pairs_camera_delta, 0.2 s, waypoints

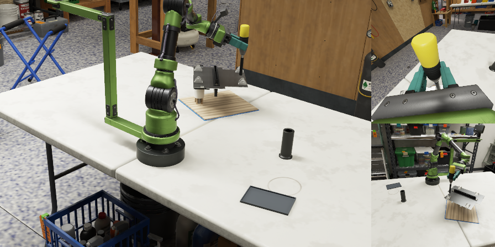R 229 -311 1988, 90 40 17, -2 42 -91, 35. Camera 1618, 3 -90 -43

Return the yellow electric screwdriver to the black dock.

position x=+11 y=-27 z=-41 rotation rx=-0.1 ry=+3.8 rz=+1.8 grip=-10
